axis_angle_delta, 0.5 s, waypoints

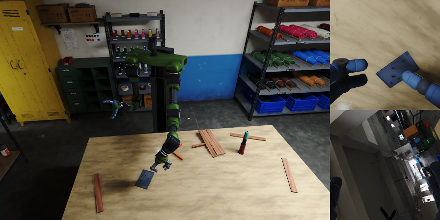R 578 -133 1112, 98 12 17, 10 43 -90, 126, tips 0 -75 146, 12 74 147, -12 74 147. L 788 465 937, 8 -6 -100, 83 -55 9, 45, tips 0 31 129, 12 -31 130, -12 -31 130. Base. Camera 1498 892 2000, -72 -39 -57, -47 88 -1

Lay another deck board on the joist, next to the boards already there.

right position: -0.3 0.5 0.2; rotation: -0.88 -0.45 -0.17 0.3; thumb: 0.0 0.0 0.0; index: 0.0 0.0 0.0; middle: 0.0 0.0 0.0
left position: -0.2 0.5 -0.1; rotation: -0.91 -0.42 -0.01 0.4; gripper: 4.5; thumb: 0.0 0.0 0.0; index: 0.0 0.0 0.0; middle: 0.0 0.0 0.0
base: 1.7 -2.6 -0.8
